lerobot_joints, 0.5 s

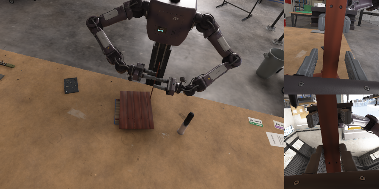R joints 52 57 -73 107 -13 41 57, 458 -7 308, 0 100 -2, -100 0 1, 28. L joints 43 54 -70 100 -16 44 48, 457 13 254, 1 -100 0, -100 -1 0, 49. Torso joints 763. Base. Camera 1227 -8 1038, -64 -4 -77, -21 97 12
{"right_j1.pos": 51.6, "right_j2.pos": 57.4, "right_j3.pos": -73.2, "right_j4.pos": 106.6, "right_j5.pos": -13.4, "right_j6.pos": 40.6, "right_j7.pos": 57.4, "right_grip.pos": 26, "left_j1.pos": 42.9, "left_j2.pos": 54.0, "left_j3.pos": -69.5, "left_j4.pos": 100.4, "left_j5.pos": -16.3, "left_j6.pos": 44.0, "left_j7.pos": 48.2, "left_grip.pos": 44, "t1.pos": 762.8, "forward.pos": 0.0, "left.pos": 0.0, "turn_left.pos": 0.0}

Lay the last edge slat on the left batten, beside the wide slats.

{"right_j1.pos": 51.6, "right_j2.pos": 57.4, "right_j3.pos": -73.2, "right_j4.pos": 106.6, "right_j5.pos": -13.4, "right_j6.pos": 40.6, "right_j7.pos": 57.4, "right_grip.pos": 20, "left_j1.pos": 42.1, "left_j2.pos": 58.2, "left_j3.pos": -68.4, "left_j4.pos": 100.2, "left_j5.pos": -16.7, "left_j6.pos": 48.4, "left_j7.pos": 48.1, "left_grip.pos": 44, "t1.pos": 762.8, "forward.pos": 0.0, "left.pos": 0.2, "turn_left.pos": 0.0}
